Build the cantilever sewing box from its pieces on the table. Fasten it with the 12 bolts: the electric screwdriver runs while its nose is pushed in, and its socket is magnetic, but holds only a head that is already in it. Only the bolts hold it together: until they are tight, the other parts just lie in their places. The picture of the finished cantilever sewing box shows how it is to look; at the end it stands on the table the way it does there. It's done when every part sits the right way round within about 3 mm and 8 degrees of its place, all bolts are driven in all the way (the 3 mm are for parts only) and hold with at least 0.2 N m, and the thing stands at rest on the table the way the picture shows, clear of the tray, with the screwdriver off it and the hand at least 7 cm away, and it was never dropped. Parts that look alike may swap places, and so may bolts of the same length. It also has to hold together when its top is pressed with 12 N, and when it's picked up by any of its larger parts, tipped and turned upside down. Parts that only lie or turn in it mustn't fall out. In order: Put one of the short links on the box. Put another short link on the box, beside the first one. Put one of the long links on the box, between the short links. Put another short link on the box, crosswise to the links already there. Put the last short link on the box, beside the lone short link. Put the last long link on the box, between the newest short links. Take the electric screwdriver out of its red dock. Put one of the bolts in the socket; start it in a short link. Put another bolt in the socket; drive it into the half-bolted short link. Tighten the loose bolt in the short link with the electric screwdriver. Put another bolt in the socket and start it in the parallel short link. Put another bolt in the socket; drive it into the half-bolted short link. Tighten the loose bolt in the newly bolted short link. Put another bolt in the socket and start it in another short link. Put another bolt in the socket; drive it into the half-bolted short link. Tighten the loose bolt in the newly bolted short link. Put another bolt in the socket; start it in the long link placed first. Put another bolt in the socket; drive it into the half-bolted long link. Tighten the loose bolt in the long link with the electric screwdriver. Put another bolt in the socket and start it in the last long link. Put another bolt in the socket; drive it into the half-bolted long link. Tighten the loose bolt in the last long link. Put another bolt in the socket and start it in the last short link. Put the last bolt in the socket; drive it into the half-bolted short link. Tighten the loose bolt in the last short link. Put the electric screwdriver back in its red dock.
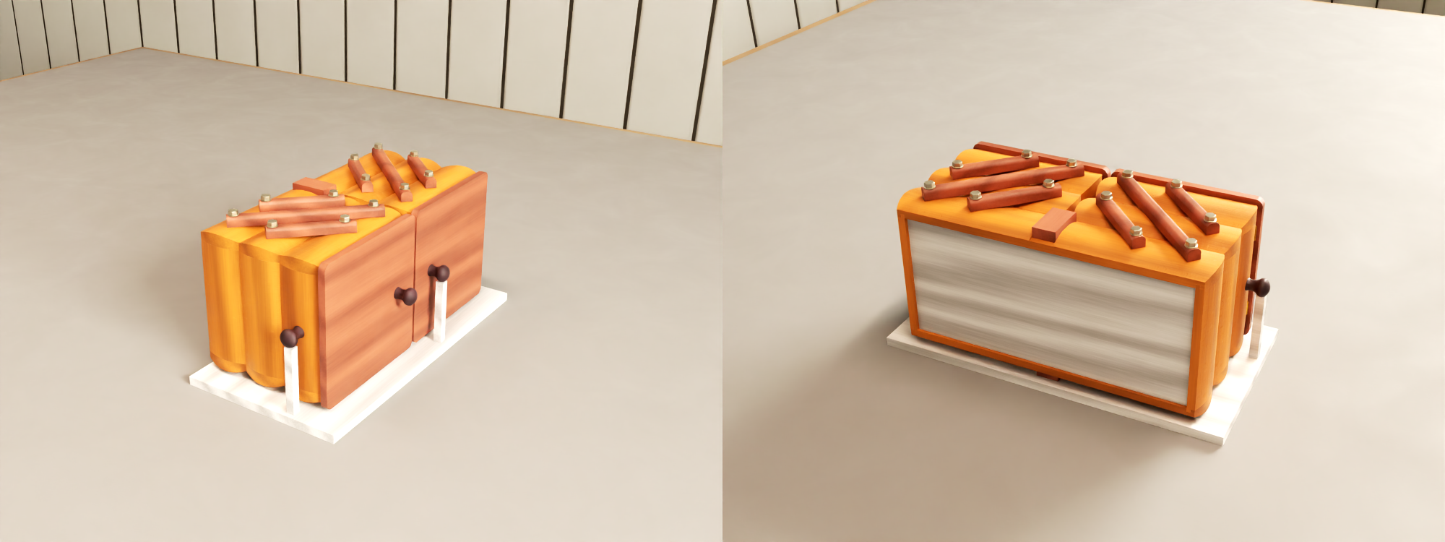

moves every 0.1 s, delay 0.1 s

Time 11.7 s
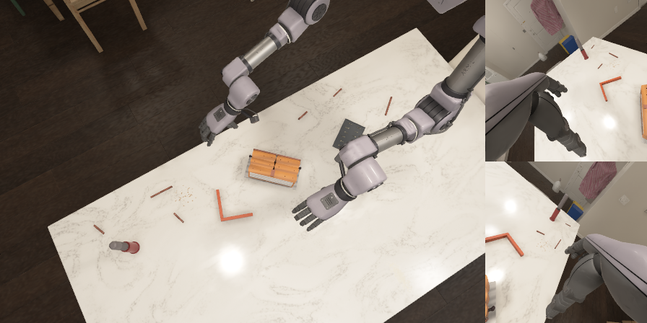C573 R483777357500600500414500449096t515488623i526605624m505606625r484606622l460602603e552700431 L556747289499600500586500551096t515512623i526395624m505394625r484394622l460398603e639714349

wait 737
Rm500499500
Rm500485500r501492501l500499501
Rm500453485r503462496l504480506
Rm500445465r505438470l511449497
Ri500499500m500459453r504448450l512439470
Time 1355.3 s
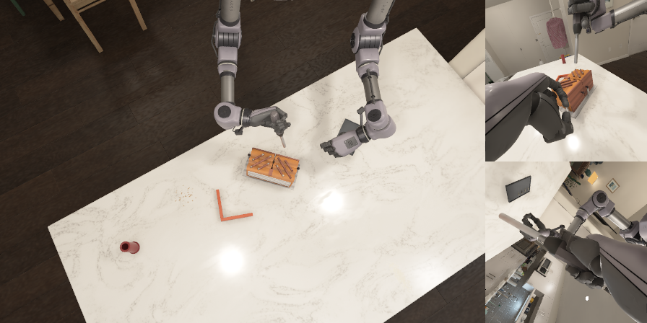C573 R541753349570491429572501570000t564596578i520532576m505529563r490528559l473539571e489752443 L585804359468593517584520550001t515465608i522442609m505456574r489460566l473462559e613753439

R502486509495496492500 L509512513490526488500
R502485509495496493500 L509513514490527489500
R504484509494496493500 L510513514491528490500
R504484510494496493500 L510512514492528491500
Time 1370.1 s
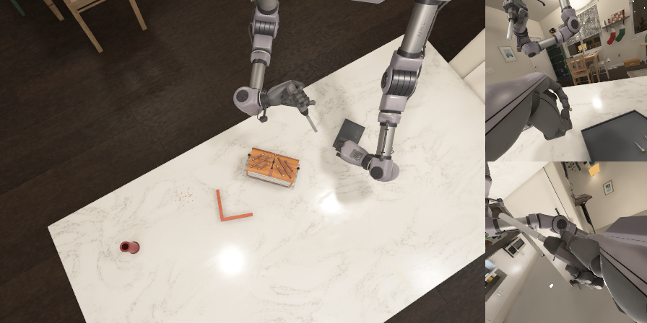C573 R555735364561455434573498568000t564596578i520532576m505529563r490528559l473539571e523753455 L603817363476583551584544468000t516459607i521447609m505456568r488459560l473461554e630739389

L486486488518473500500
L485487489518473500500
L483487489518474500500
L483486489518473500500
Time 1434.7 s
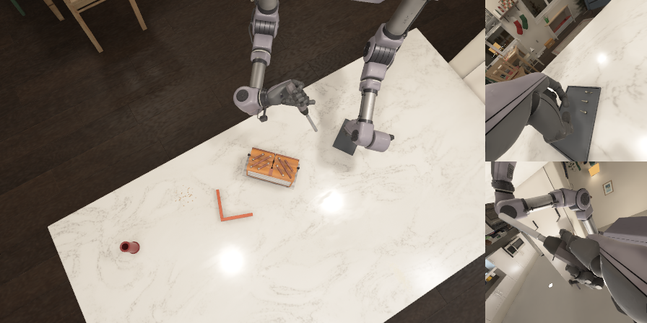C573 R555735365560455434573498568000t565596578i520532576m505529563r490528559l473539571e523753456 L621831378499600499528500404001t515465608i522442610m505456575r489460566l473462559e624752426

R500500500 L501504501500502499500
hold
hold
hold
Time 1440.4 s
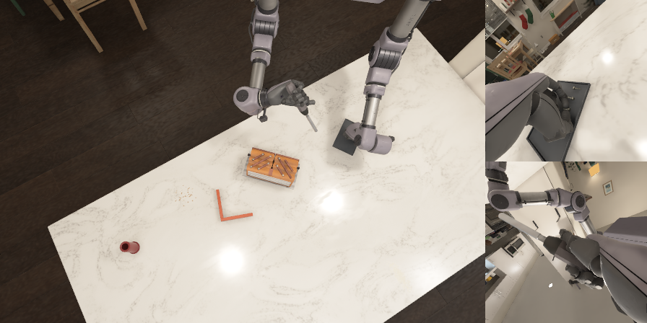C573 R555735365560455434573498568000t565596578i520532576m505529563r490528559l473539571e523753456 L625840379500600500538500407000t516461606i522446607m505456573r489460564l473462558e628752422

Li500504499m500500497r500500497
Lt500499501i500502500m500500497r500500497l500500498
L500501500t500500501i500501500m500500497r500500497l500500498
Lt500499501i500502500m500500497r500499499l500499498
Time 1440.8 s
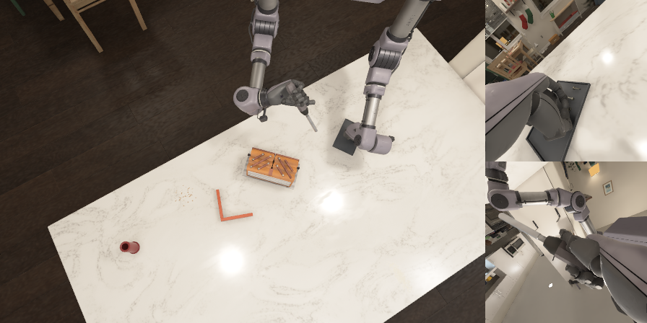C573 R555735365560455434573498568000t565596578i520532576m505529563r490528559l473539571e523753456 L625840379500600500538500407000t516459606i521447608m505456569r489460561l473462556e628752422

Lm500500499
Ll500499500
Lt501498500
hold
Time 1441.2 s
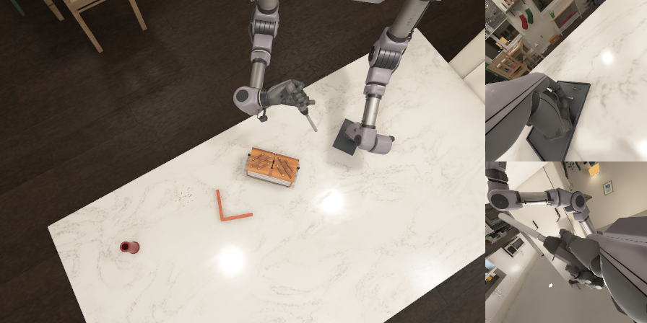C573 R555735365560455434573498568000t565596578i520532576m505529563r490528559l473539571e523753456 L625840379500600500538500407000t515459607i521448608m505456567r489459560l473461554e628752422

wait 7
Li500503499
hold
hold
hold
hold
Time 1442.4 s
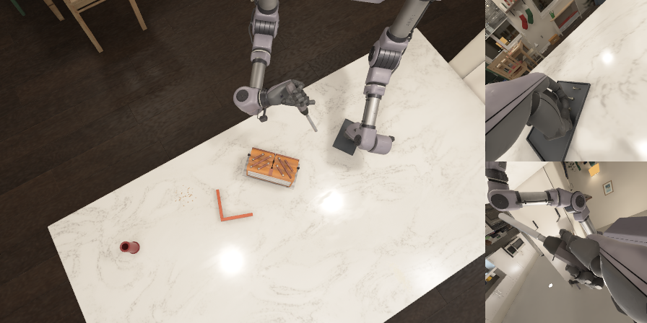C573 R555735365560455434573498568000t565596578i520532576m505529563r490528559l473539571e523753456 L625840379500600500538500407000t516459607i521448608m505456567r488459560l473461555e628752422

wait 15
L500501500
L500500500
L500497500
L500493500i500503498
L499488499501498501500
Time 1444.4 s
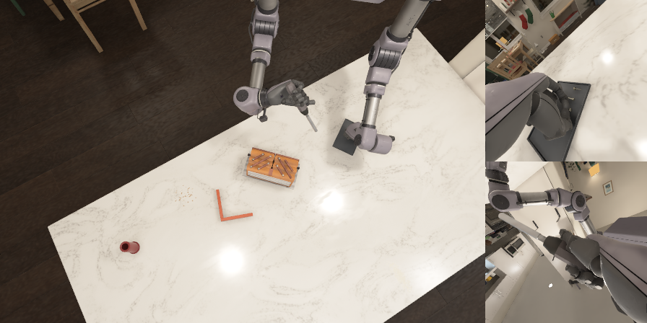C573 R555735365560455434573498568000t565596578i520532576m505529563r490528559l473539571e523753456 L625839379500600500538500407000t516459607i521448609m505456567r488459560l473461555e628752423

L497484497503496501500t501497499i500504498
L494482493506492500500
L488482489510486500500
L485483487514481501500
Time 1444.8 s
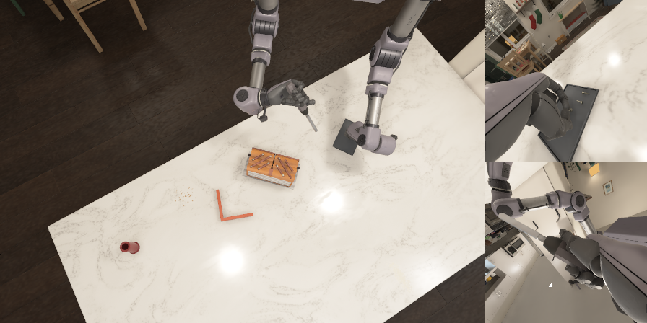C573 R555735365560455434573498568000t565596578i520532576m505529563r490528559l473539571e523753456 L623833377499600506545505411000t516459607i521448609m505456567r488459560l473461555e629752423

L483483484517477502500
L482484483518476502500
L482485483518475502500
L482486485517476501500
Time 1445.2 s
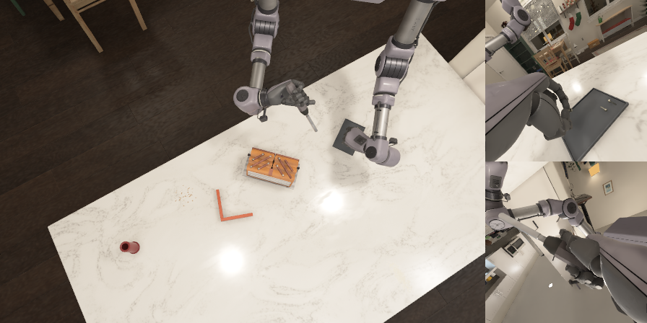C573 R555735365560455434573498568000t565596578i520532576m505529563r490528559l473539571e523753456 L614825371490595531573527438000t516459607i521448609m505456567r488459560l473461555e632748408

L483485486517475501500
L482485486517475502500
L482485485518475502500
L482486485517475502500
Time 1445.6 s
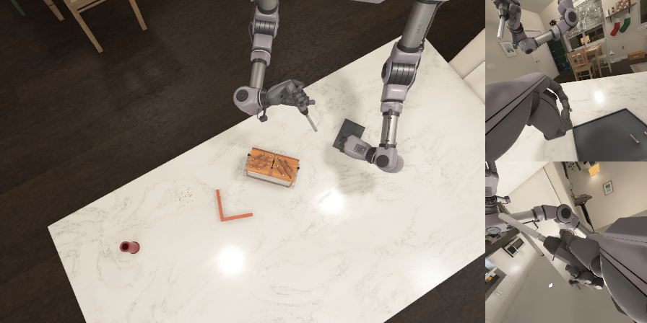C573 R555735365560455434573498568000t565596578i520532576m505529563r490528559l473539571e523753456 L607819367478586546587539470000t516459607i521448609m505456567r488459560l473461555e635746402

L482485486517475502500
L482485488517475502500
L483486488517475502500
L483486487517475502500
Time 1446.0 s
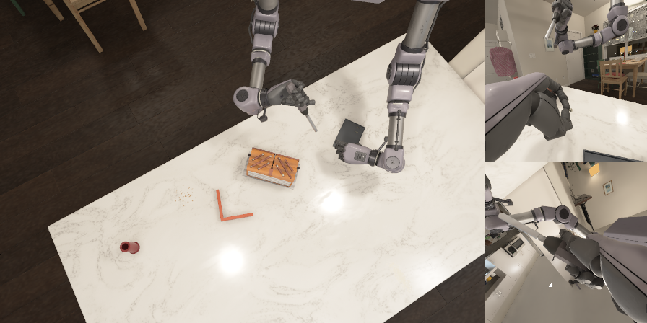C573 R555735365560455434573498568000t565596578i520532576m505529563r490528559l473539571e523753456 L597811361456571555589542517000t516459607i521448609m505456567r488459560l473461555e640746403

L483487488517474502500
L483488488517474502500i500504497
L482488489517475501500
L481487488517475501500
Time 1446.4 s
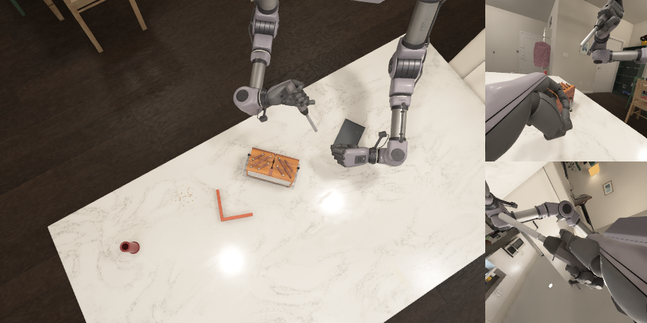C573 R555735365560455434573498568000t565596578i520532576m505529563r490528559l473539571e523753456 L589804355436557552575534556000t516459607i521448609m505456567r488459560l473461555e643749412

L481487489517474502500
L482488490517475502500
L483487489517475502500
L482486488516476501500
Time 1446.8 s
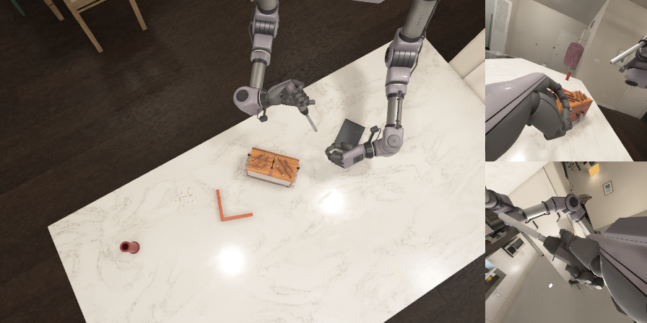C573 R555735365560455434573498568000t565596578i520532576m505529563r490528559l473539571e523753456 L582799351420545541553520582000t516459607i521448609m505456567r488459560l473461555e642751422

L483486490515477501500
L486489492512481501500
L491493494509486501500
L495496496505492500500
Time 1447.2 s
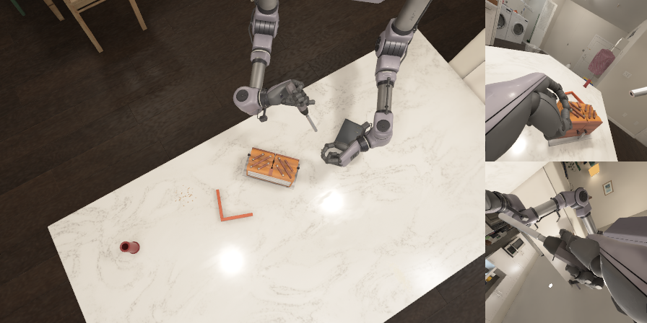C573 R555735365560455434573498568000t565596578i520532576m505529563r490528559l473539571e523753456 L575793346410537524526502596000t516459607i521448609m505456567r488459560l473461555e636753434

hold
hold
hold
Lt501498500
hold
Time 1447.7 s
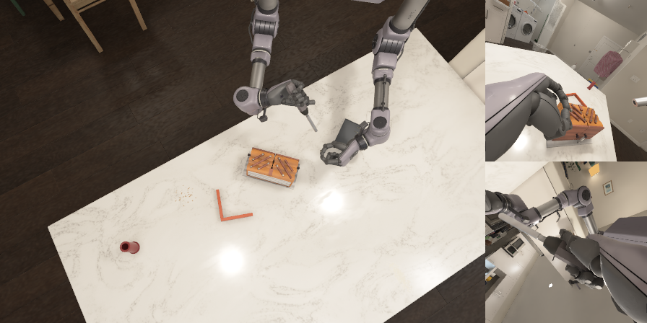C573 R555735365560455434573498568000t565596578i520532576m505529563r490528559l473539571e523753456 L575793345409536521522499598000t516459607i521448609m505456567r488459560l473461555e633753436

hold
hold
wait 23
R502501499500501501500 L500500500501501500500
R504503497500501502500 L500499500501502499500
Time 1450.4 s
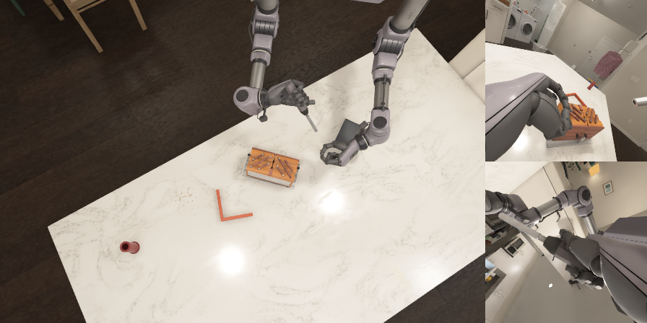C573 R555735365560455434573499568000t565596578i520532576m505529563r490528559l473539571e523753456 L574793345409536521522499597000t516459608i521448609m505456567r488459560l473461555e633753436

R507505496500501503500 L500498499501503498500
R509507494500502503500 L500497499502504497500
R512510493501503505500 L499497500502505496500
R514512492501503506500 L499497500503506496500
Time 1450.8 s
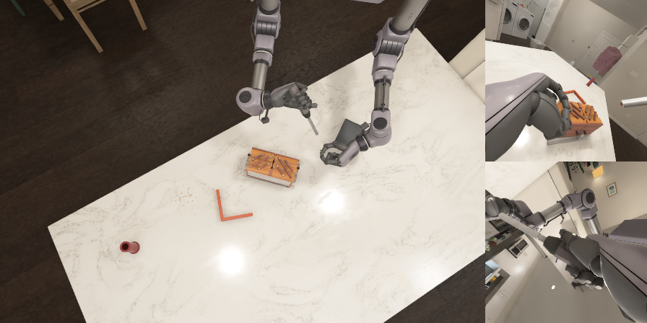C573 R558738363560457433575502566000t565596578i520532576m505529563r490528559l473539571e525753455 L575792345411539526527496596000t516459608i521448609m505456567r488459560l473461555e633753434

R514514491501503506500 L498498501503506495500
R513513490500503505500 L499498501503506495500
R513512490500503506500 L499498501502505496500
R513512491501503506500 L499498500502505497500
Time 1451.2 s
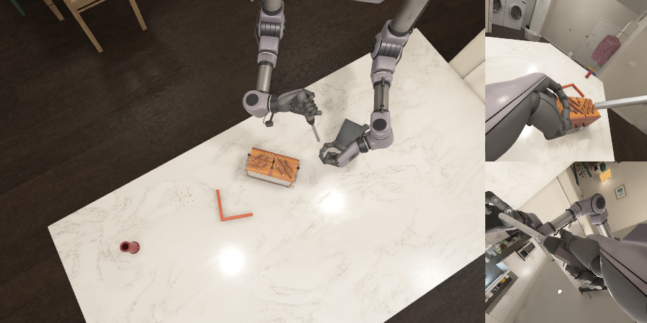C573 R565744359560462430578508562000t565596578i520532576m505529563r490528559l473539571e529753454 L574791346417543536535490593000t516459608i521448609m505456567r488459560l473461555e631753431

R512511493501503505500 L499498500502504498500
R510510495501502505500
R508507497 L500499500500501499500
R505504498501501502500
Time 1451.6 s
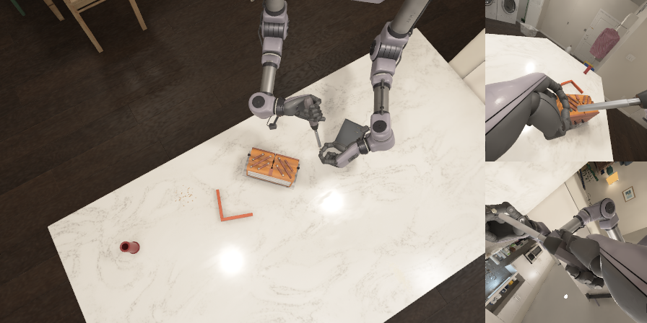C573 R569749356560466428579513560000t565596578i520532576m505529563r490528559l473539571e532752453 L574791346420545539538488592000t516459608i521448609m505456567r488459560l473461555e630753429

hold
R501500500
hold
R500499500
hold
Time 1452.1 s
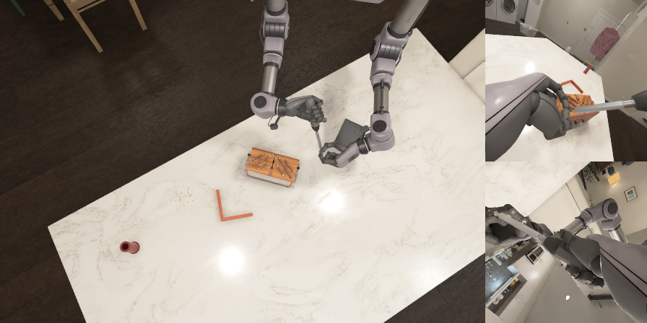C573 R570749356560467427579513560000t565596578i520532576m505529563r490528559l473539571e533752453 L574791346420545539538488592000t516459608i521448609m505456567r488459560l473461555e630753429

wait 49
L500499501502500500500
L500498501503500500500
L500498501504500501500
L500498501504500501500
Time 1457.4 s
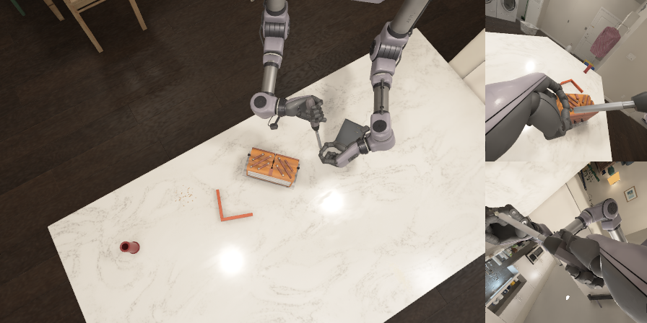C573 R570749356560467427579513560000t565596578i520532576m505529563r490528559l473539571e533752453 L574790347420544540538486591000t516459608i521448609m505456567r488459560l473461555e630753429

L500499501504500500500
L499499501
hold
L499499501
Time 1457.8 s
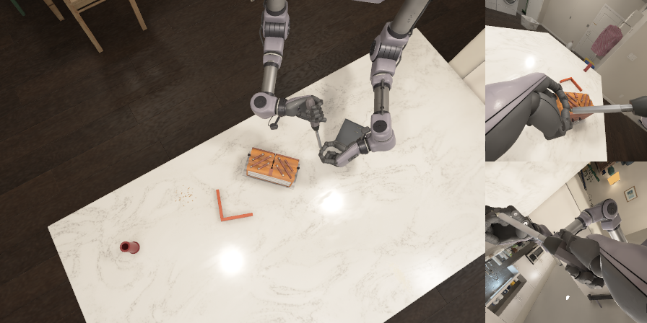C573 R570749356560467427579513560000t565596578i520532576m505529563r490528559l473539571e533752453 L574790347420542542538481591000t516459608i521448609m505456567r488459560l473461555e630753429

L500499501499499501500
L500499500499497502500
L500499500500499500500
L499499500501504498500
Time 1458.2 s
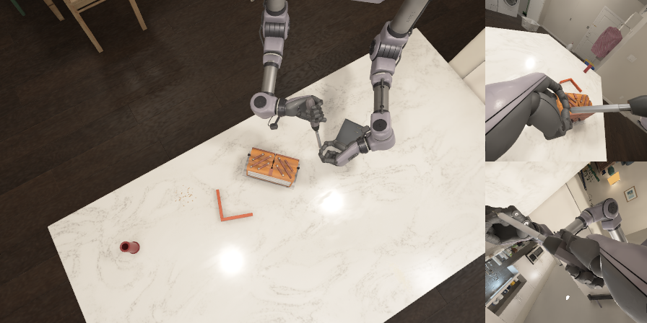C573 R570749356560467427579513560000t565596578i520532576m505529563r490528559l473539571e533752453 L574789347418541540536483592000t516459608i521448609m505456567r488459560l473461555e630753430

L498499500501504498500
L499499500500500500500
hold
hold
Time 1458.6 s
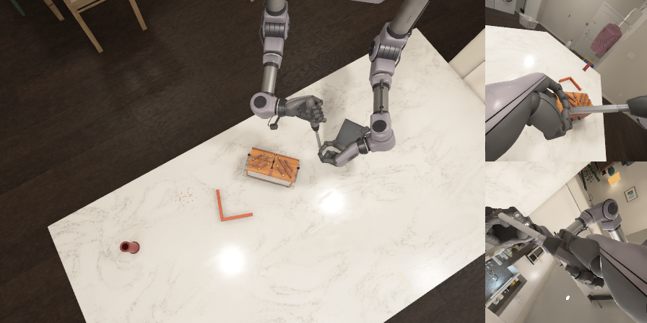C573 R570749356560467427579513560000t565596578i520532576m505529563r490528559l473539571e533752453 L573789348420542543538482590000t516459608i521448609m505456567r488459560l473461555e629753429

hold
hold
hold
hold
hold
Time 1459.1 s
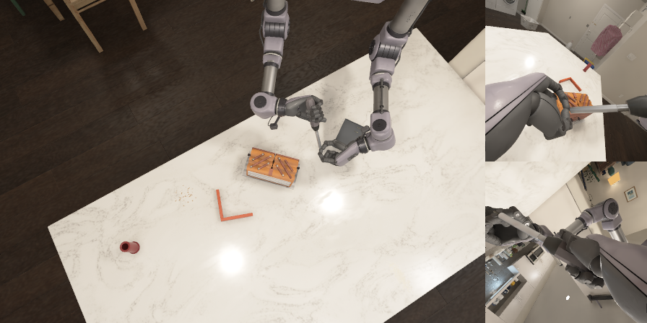C573 R570749356560467427579513560000t565596578i520532576m505529563r490528559l473539571e533752453 L573789348420542543538482591000t516459608i521448609m505456567r488459560l473461555e629753429

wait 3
Lm500500499l500500499
Lr500499499
Li500503498m500500498
Lt501499500m500500499
L501501499i500502498
Lm500500501
L501502498r500500501l500500501
L501502498t500499500m500500502
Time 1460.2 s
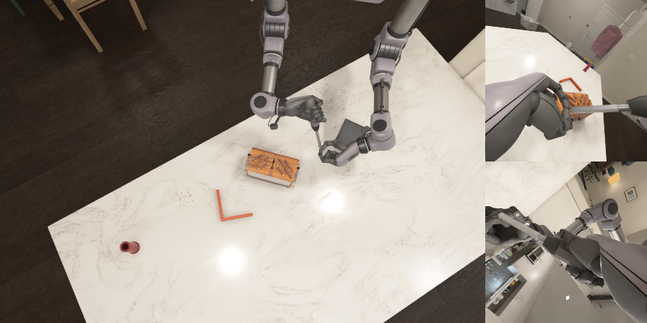C573 R570749356560467427579513560000t565596578i520532576m505529563r490528559l473539571e533752453 L574789347420542543538482590000t516459608i521448609m505456566r488458559l473461554e630753429

L501503499r500501501
L501503500i500502499
L501502500m500500501
L501501499r500500501l500500501
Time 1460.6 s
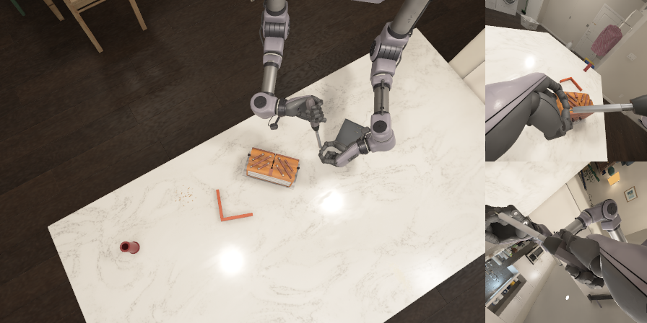C573 R570749356560467427579513560000t565596578i520532576m505529563r490528559l473539571e533752453 L574790347420542543538482590000t516460608i521448609m505456568r488459560l473461555e630753428

hold
hold
hold
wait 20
L500501500i500501499
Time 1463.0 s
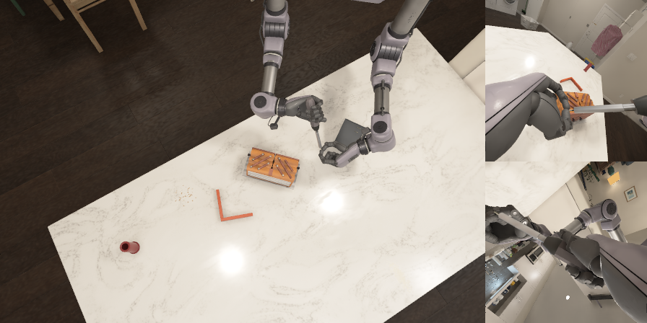C573 R570749356560467427579513560000t565596578i520532576m505529563r490528559l473539571e533752453 L574790347420542543538482590000t516460608i521448609m505456569r489459561l473461555e630753428

Lt500499500i500501500
L502501498t500501500i500499500
L506500496
L510498494t500502500i500498500
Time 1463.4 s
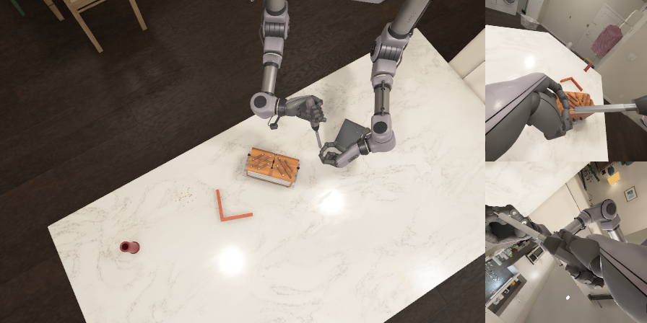C573 R570749356560467427579513560000t565596578i520532576m505529563r490528559l473539571e533752453 L575791347420542543538481590000t516460608i521448609m505456569r489459561l473461555e631753428

L515496492500501499500t500503500i500496500m500500502r500500501l500500501
R500500498 L517496491500502499500i500497500m500500504r500501503l500501503
R498502493502501502500 L519497491501504498500t499503500i500497500m500500504r500501504
R496505485506502504500 L519498492502505497500t500502500m500500503l500501502
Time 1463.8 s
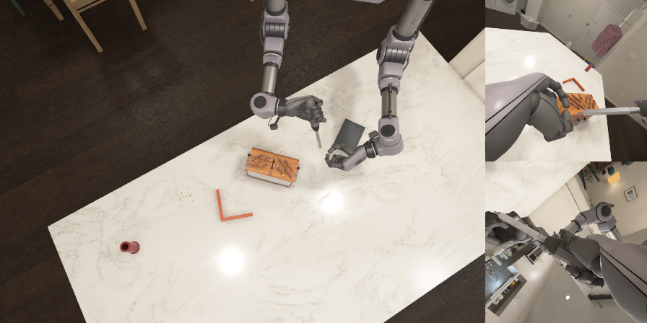C573 R569750355560468427579513559000t565596578i520532576m505529563r490528559l473539571e532752453 L582790343422543545541480589000t516463608i522444609m505456572r489460564l473462558e637752423

R493509475510503506500 L515498493501504497500t500502500i500498501m500500502r500500502l500500501
R490513466513504507500 L511498495501503498500l500500501
R488515459515504509500 L505499498
R487516455517505510500
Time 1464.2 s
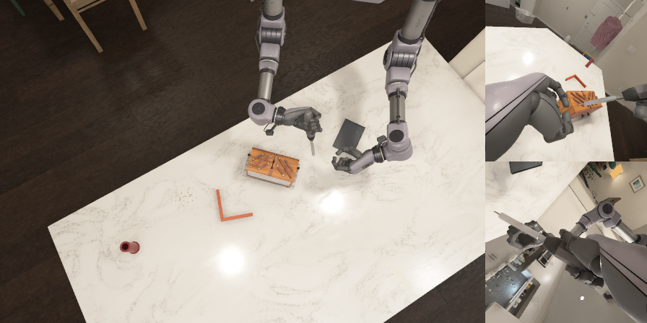C573 R566755344559483421581511558000t565596578i520532576m505529563r490528559l473539571e529752446 L587789341425544549544478587001t516465608i522442610m505456574r489460566l473462559e640751419

R486517455517505510500 L500500500
R486519457516505510500
R486519458516505510500
R487517461515505509500
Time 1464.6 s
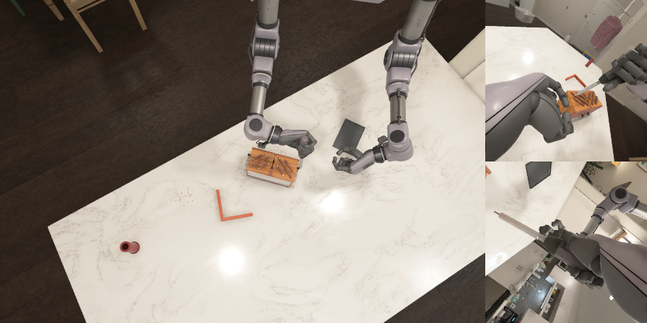C573 R560765323553513416583509554000t565596578i520532576m505529563r490528559l473539571e521749426 L587789341425544549544478587001t516465608i522442610m505456574r489460566l473462559e641751419

R490514470511504507500
R493513480508502506500
R497509492504501503500
R499505498
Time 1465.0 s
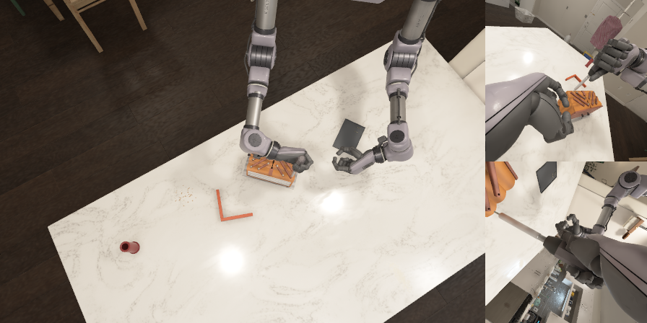C573 R556770314549526417584509553000t565596578i520532576m505529563r490528559l473539571e519745418 L587789341425544549544478587001t516465608i522442610m505456574r489460566l473462559e641751419

hold
hold
R500500500501500501500
R500500500
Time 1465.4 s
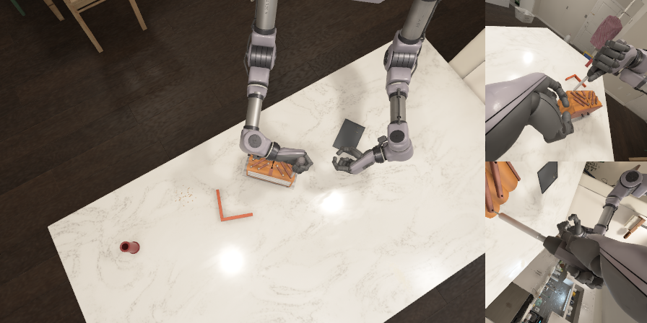C573 R556771314549527417585509552000t565596578i520532576m505529563r490528559l473539571e519745417 L587789341425544549544478587001t516465608i522442610m505456574r489460566l473462559e641751419

hold
hold
hold
hold
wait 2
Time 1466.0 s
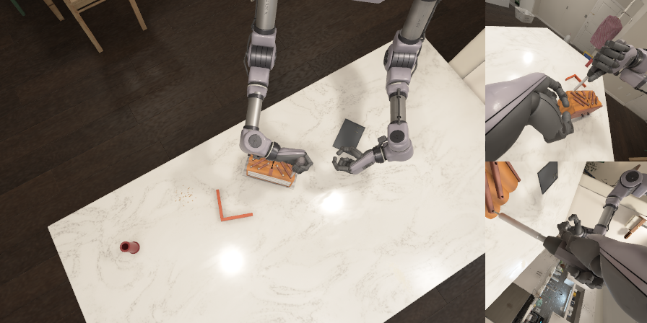C573 R556771314549527417585509552000t565596578i520532576m505529563r490528559l473539571e519745417 L587789341425544549544478587001t516465608i522442610m505456574r489460566l473462559e641751419

hold
hold
hold
hold
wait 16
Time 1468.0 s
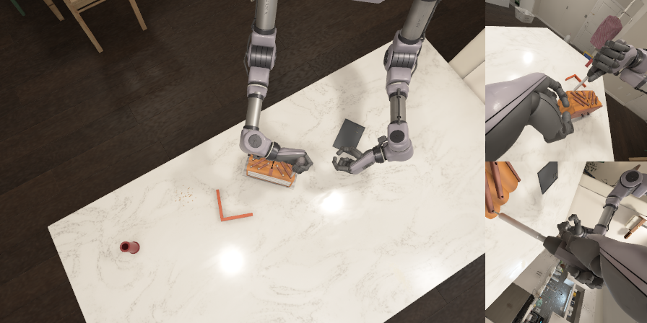C573 R556771314549527417585509552000t565596578i520532576m505529563r490528559l473539571e519745417 L587789341425544549544478587001t516465608i522442610m505456574r489460566l473462559e641751419

hold
hold
hold
hold
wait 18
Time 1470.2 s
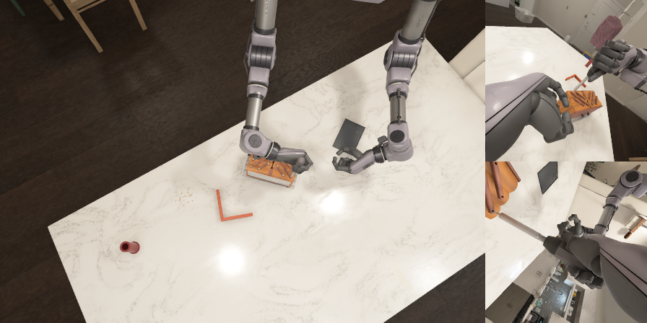C573 R556771314549527417585509552000t565596578i520532576m505529563r490528559l473539571e519745417 L587789341425544549544478587001t516465608i522442610m505456574r489460566l473462559e641751419

hold
hold
hold
hold
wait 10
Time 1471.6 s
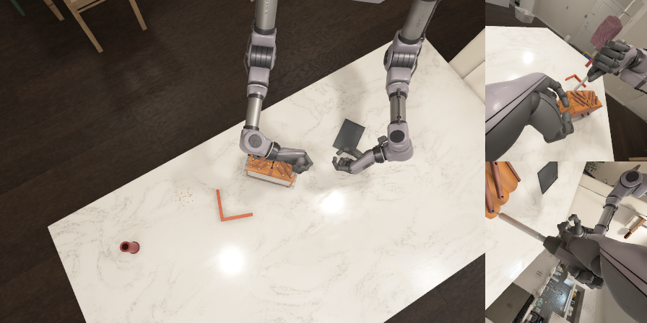C573 R556771314549527417585509552000t565596578i520532576m505529563r490528559l473539571e519745417 L587789341425544549544478587001t516465608i522442610m505456574r489460566l473462559e641751419

hold
hold
hold
hold
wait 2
